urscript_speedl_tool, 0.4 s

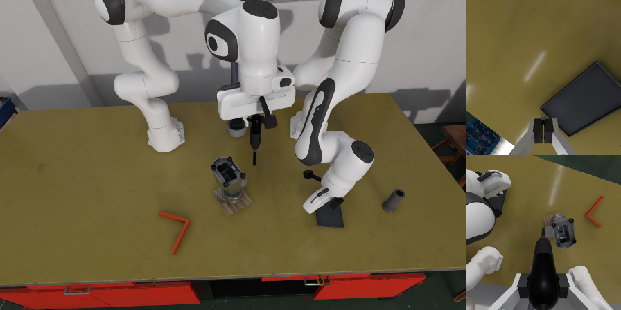R 45 452 536, 0 100 -1, -96 -1 -27, 32. L 276 795 472, -22 97 -1, 79 18 58, 2. Camera 884, -3 74 67, 100 4 0

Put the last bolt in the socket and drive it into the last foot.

speedl(in_tool([0.000, -0.029, -0.003, 0.00, 0.00, 0.00]), a=5) # right
rq_move(254) # right
speedl(in_tool([0.139, -0.070, -0.069, 0.56, 0.53, -0.74]), a=5) # left
rq_move(255) # left
